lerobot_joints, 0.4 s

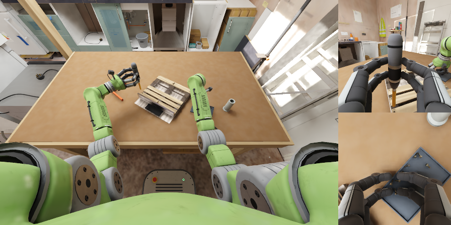R joints -6 8 44 54 24 -125 -157, 594 -221 768, 13 -31 -94, -92 -38 0, 9, tips 18 -12 131, 18 12 130, -18 12 130, -18 -12 130. L joints 25 3 48 50 113 -89 36, 669 202 967, 64 -76 0, -76 -64 -1, 23, tips 18 20 145, 18 -19 145, -18 -19 146, -18 20 146. Torso joints 609. Base. Head 0 58. Camera 102 1 1441, 53 0 -85, 0 -100 0
{"right_j1.pos": -6.5, "right_j2.pos": 8.4, "right_j3.pos": 43.9, "right_j4.pos": 54.1, "right_j5.pos": 24.3, "right_j6.pos": -124.5, "right_j7.pos": -157.0, "right_grip.pos": 7, "right_thumb_x.pos": 18.4, "right_thumb_y.pos": -12.4, "right_thumb_z.pos": 130.6, "right_index_x.pos": 18.4, "right_index_y.pos": 12.3, "right_index_z.pos": 130.3, "right_middle_x.pos": -18.4, "right_middle_y.pos": 11.9, "right_middle_z.pos": 130.3, "right_ring_x.pos": -18.4, "right_ring_y.pos": -11.8, "right_ring_z.pos": 130.3, "left_j1.pos": 24.7, "left_j2.pos": 2.8, "left_j3.pos": 48.2, "left_j4.pos": 49.6, "left_j5.pos": 112.9, "left_j6.pos": -88.8, "left_j7.pos": 36.4, "left_grip.pos": 18, "left_thumb_x.pos": 18.3, "left_thumb_y.pos": 19.9, "left_thumb_z.pos": 145.3, "left_index_x.pos": 18.4, "left_index_y.pos": -19.0, "left_index_z.pos": 145.5, "left_middle_x.pos": -18.4, "left_middle_y.pos": -18.9, "left_middle_z.pos": 145.6, "left_ring_x.pos": -18.4, "left_ring_y.pos": 20.1, "left_ring_z.pos": 145.8, "t1.pos": 608.7, "forward.pos": 0.0, "left.pos": 0.0, "turn_left.pos": 0.0, "pan.pos": 0.0, "tilt.pos": 57.9}

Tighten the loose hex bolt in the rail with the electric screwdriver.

{"right_j1.pos": -6.6, "right_j2.pos": 8.2, "right_j3.pos": 43.9, "right_j4.pos": 54.2, "right_j5.pos": 24.1, "right_j6.pos": -124.5, "right_j7.pos": -157.0, "right_grip.pos": 0, "right_thumb_x.pos": 18.4, "right_thumb_y.pos": -5.3, "right_thumb_z.pos": 130.6, "right_index_x.pos": 18.4, "right_index_y.pos": 5.5, "right_index_z.pos": 130.4, "right_middle_x.pos": -18.4, "right_middle_y.pos": 5.6, "right_middle_z.pos": 130.5, "right_ring_x.pos": -18.4, "right_ring_y.pos": -5.0, "right_ring_z.pos": 130.5, "left_j1.pos": 24.6, "left_j2.pos": 2.8, "left_j3.pos": 48.2, "left_j4.pos": 49.6, "left_j5.pos": 112.9, "left_j6.pos": -88.9, "left_j7.pos": 36.5, "left_grip.pos": 6, "left_thumb_x.pos": 17.7, "left_thumb_y.pos": -9.5, "left_thumb_z.pos": 131.1, "left_index_x.pos": 18.4, "left_index_y.pos": 24.8, "left_index_z.pos": 116.7, "left_middle_x.pos": -18.4, "left_middle_y.pos": 24.7, "left_middle_z.pos": 117.9, "left_ring_x.pos": -18.4, "left_ring_y.pos": -23.5, "left_ring_z.pos": 120.4, "t1.pos": 608.6, "forward.pos": -0.1, "left.pos": 0.0, "turn_left.pos": 0.0, "pan.pos": 0.0, "tilt.pos": 57.9}
